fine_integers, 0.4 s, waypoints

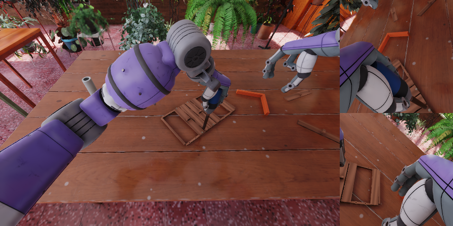R 485 -300 253, 0 0 -100, 98 21 0, 48, tips 15 15 124, 24 78 125, 6 78 125, -10 40 66. L 474 -134 169, -2 1 -100, -50 86 2, 27, tips 18 -26 124, 21 -69 125, 4 -67 124, -12 -64 122. Base. Head -1 50. Camera 183 -1 478, 64 -1 -77, -1 -100 0
48478,-29997,25308,19759,24403,13,4775,1507,1534,12412,2383,7825,12514,640,7793,12471,-989,4016,6566,47441,-13373,16934,8114,-30140,-175,2664,1824,-2589,12367,2092,-6854,12495,389,-6651,12379,-1227,-6443,12155,0,0,0,-100,8728

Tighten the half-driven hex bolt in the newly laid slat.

48472,-29979,25285,19756,24402,14,4743,1511,1578,12412,2382,7840,12515,638,7797,12467,-990,3994,6550,47175,-13464,16692,8099,-30124,-171,1129,2031,-5491,11265,2015,-4965,11895,437,-6067,12176,-1229,-6486,12160,-3,10,0,-125,8728
